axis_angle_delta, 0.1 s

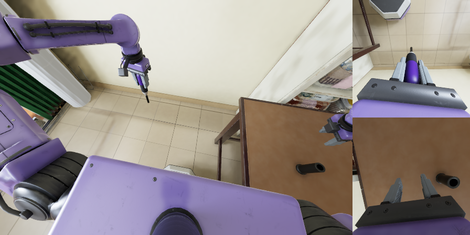R 413 -612 137, 1 -34 -94, -100 -2 0, 50. L 476 237 240, 0 1 -100, 22 97 0, 31. Base. Camera 114 12 642, 47 9 -88, 19 -98 0

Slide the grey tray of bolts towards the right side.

right position: -0.9 -0.6 0.1; rotation: -0.14 0.09 -0.99 0.8
left position: 0.3 -0.7 0.1; rotation: -0.22 -0.13 -0.97 0.7; gripper: 2.1
base: 0.0 0.0 0.0
